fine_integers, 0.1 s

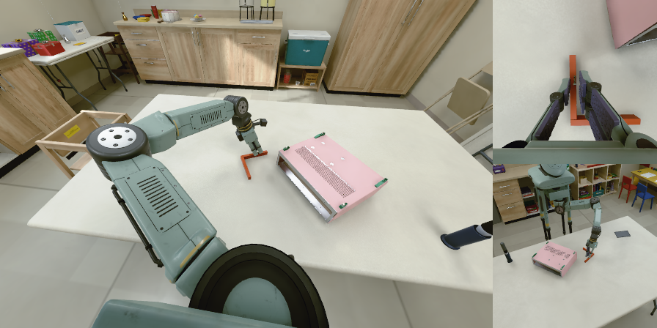R 783 37 48, 14 -33 -93, -92 -39 0, 14. Base. Camera 233 11 572, 65 9 -75, 13 -99 0
78296,3713,4801,24154,-16083,4560,1430,0,0,0

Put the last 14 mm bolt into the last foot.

78154,3960,4711,22459,-14720,7531,1431,-1,-3,-1
